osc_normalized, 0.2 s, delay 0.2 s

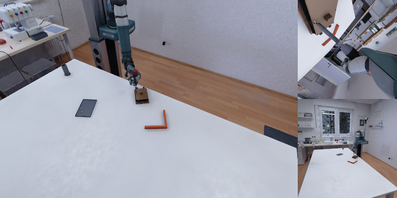R 508 -493 166, 14 -99 -3, 99 14 6, 0, tips 35 65 102, 20 40 64, 5 40 63. Base. Camera 942 -1101 780, -31 63 -71, 89 46 2

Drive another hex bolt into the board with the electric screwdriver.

[0.003, 0.001, 0.000, 0.000, 0.000, 0.000, 1.00, 0.000, 0.000, 0.000, 0.000, 0.000, 0.000, 0.000, 0.000, 0.000, 0.000, 0.000, 0.000]
